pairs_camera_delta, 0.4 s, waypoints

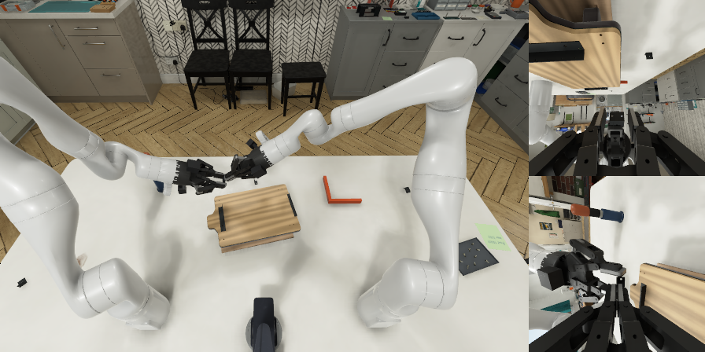R -109 -2 800, -83 46 31, 52 44 74, 1. L -155 13 809, 85 18 50, -19 -78 60, 32. Camera 1581, 0 -63 -77

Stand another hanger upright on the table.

R: position x=+2 y=-1 z=-1 grip=-1 | L: position x=-18 y=-2 z=-10 rotation rx=+0.0 ry=-0.1 rz=+0.1 grip=+1
